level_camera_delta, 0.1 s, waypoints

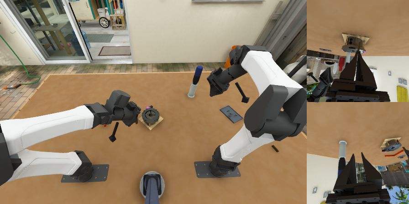R 309 462 462, -40 87 30, -60 0 -80, 20. L -94 559 360, 51 70 50, -67 -4 74, 3. Camera 1403, 0 75 66, 100 0 0

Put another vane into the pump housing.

R500500500500499500500 L529455518498520517497
